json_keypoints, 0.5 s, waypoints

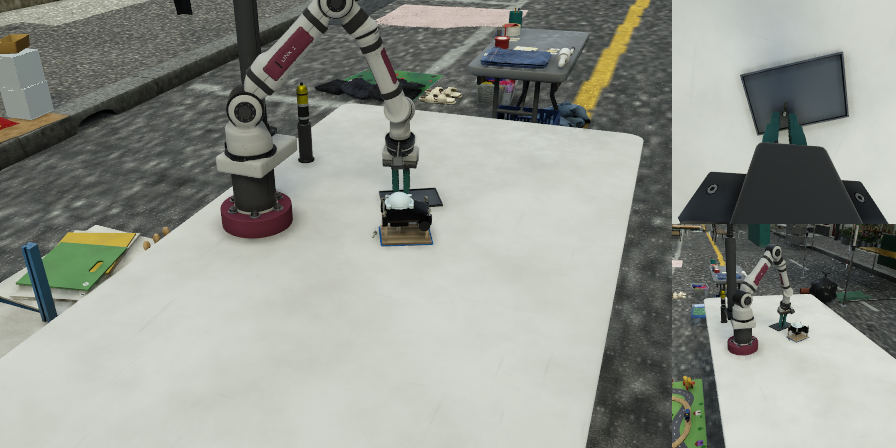R 293 204 784, -4 17 -98, 98 19 0, 12. Camera 815 -1242 1535, -39 79 -47, 91 42 -4
{"arm": {"points": [297.7, 182.8, 901.8, 277.7, 200.5, 783.7, 309.1, 206.6, 783.7]}}

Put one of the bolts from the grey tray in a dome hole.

{"arm": {"points": [298.2, 185.5, 894.3, 278.2, 203.3, 776.2, 309.6, 209.4, 776.2]}}
